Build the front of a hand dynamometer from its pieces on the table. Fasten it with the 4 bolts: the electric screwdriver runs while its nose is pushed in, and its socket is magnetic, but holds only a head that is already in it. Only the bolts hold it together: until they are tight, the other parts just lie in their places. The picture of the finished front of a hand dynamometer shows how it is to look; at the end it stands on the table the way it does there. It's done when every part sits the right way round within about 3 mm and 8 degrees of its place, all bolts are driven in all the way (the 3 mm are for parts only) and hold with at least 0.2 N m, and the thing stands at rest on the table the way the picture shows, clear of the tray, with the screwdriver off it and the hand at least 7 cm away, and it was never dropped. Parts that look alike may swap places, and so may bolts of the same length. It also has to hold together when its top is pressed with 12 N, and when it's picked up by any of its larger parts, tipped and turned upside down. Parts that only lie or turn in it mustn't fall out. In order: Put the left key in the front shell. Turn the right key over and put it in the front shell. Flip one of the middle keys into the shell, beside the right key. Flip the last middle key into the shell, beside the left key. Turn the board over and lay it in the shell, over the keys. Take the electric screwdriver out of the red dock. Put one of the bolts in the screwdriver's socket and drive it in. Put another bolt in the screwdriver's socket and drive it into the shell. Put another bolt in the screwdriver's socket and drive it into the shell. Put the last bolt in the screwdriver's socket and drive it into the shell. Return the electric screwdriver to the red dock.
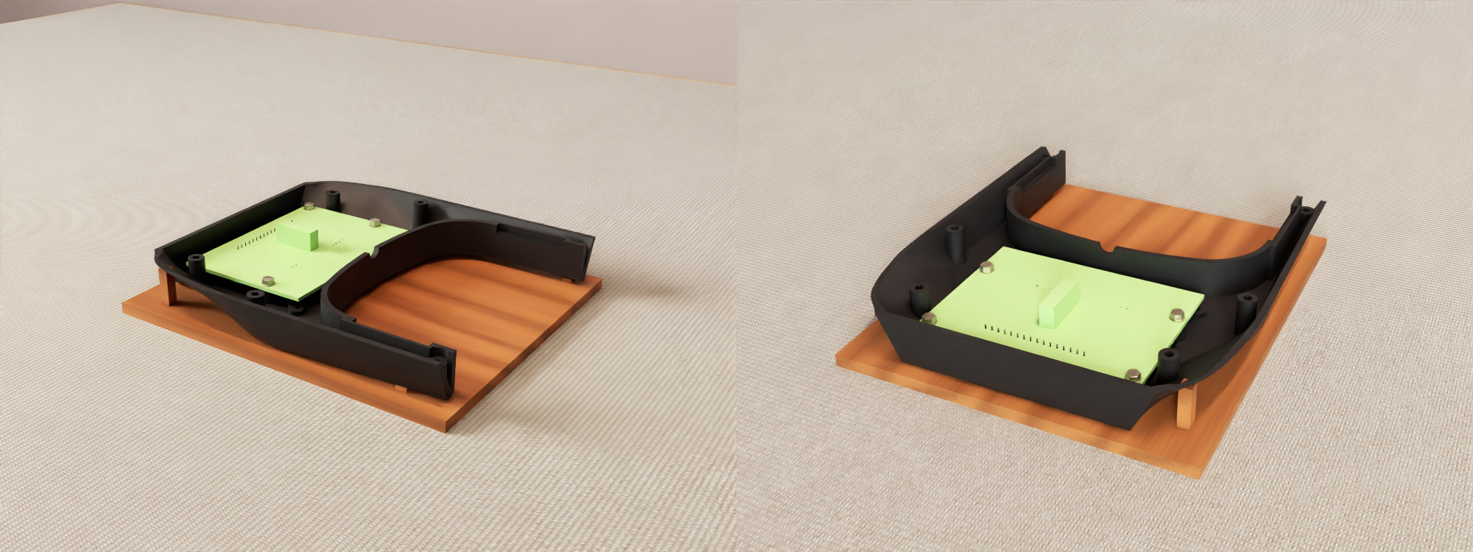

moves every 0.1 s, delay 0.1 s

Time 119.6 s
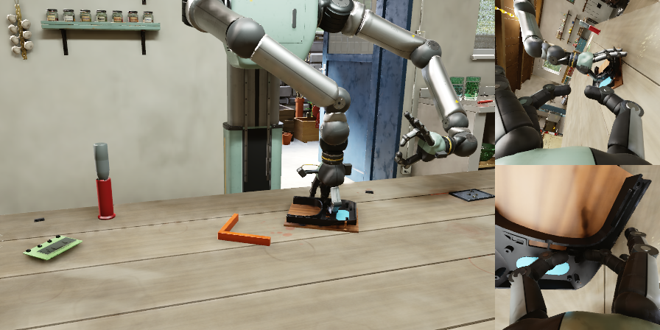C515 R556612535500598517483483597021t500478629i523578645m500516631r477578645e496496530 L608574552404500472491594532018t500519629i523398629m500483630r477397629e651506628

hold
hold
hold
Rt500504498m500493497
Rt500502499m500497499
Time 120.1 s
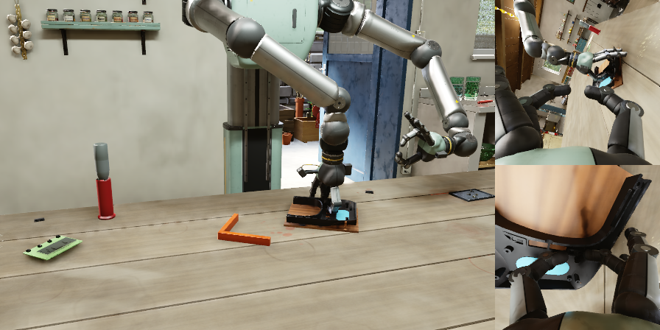C515 R556612535500598518483483597021t500478629i523578645m500516631r477578645e496496530 L608574552404500472491594532018t500519629i523398629m500483630r477397629e651506628

Rt500499500m500501500
hold
Rt500498500m500501500
Ri500502499m500502500r500502499
Rt500498500i500513493m500504500r500512493
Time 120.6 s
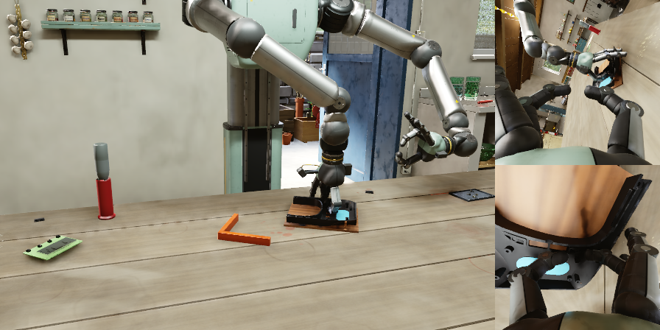C515 R556612535500598518483483597023t500477629i523578645m500517631r477578645e496496530 L608574552404500472491594532018t500519629i523398629m500483630r477397629e651506628

Rt500500499i500514492r500516491
Rt500501500i500514492r500516490
Rt500501500i500513491r500514490
Ri500511491r500510493
Ri500508493
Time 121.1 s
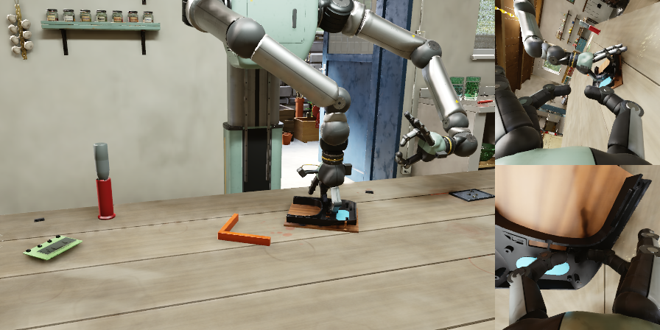C515 R556612535500598518483483597027t500476629i523594636m500521631r477595635e496496530 L608574552404500472491594532018t500519629i523398629m500483630r477397629e651506628

Rr500504497
Ri500503498
hold
R499497501
R499495500499500500500
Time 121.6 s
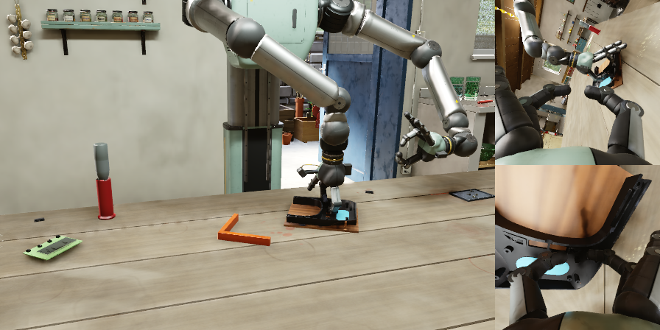C515 R556612535500598518483483597027t500477629i523603629m500521631r477603629e496496530 L608574552404500472491594532018t500519629i523398629m500483630r477397629e651506628

R500495496495499500500
R501496492490498500500
R501498491488498500500
R501500492488498500500
R500501495492498500500e504504503
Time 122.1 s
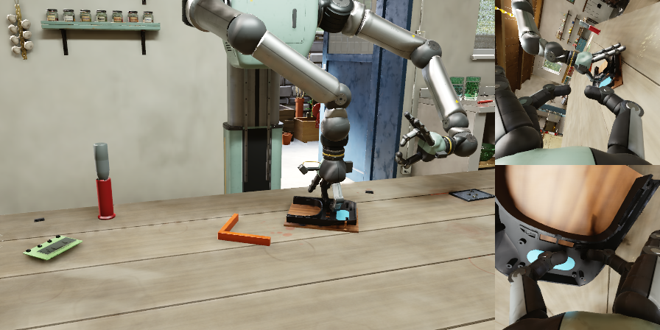C515 R556611532500600506481494598027t500477629i523602629m500521631r477603629e497493529 L608574552404500472491594532018t500519629i523398629m500483630r477397629e651506628

R499502498
R498503500
R498503501
R499502501
R499502501
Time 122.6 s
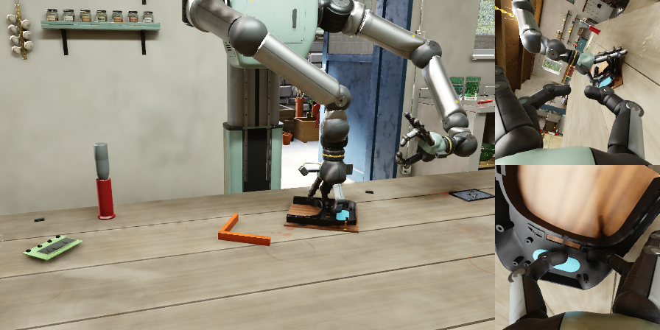C515 R557612530500600499479501598027t500477629i523602629m500521631r477603629e497495530 L608574552404500472491594532018t500519629i523398629m500483630r477397629e651506628

hold
hold
Rm500501500
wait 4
Rt500502500m500499500
R499497501t500502499m500497499r500499501
R499493501t500504498i500497503m500494497r500496503
R499489500t500504498i500493506m500493497r500492506
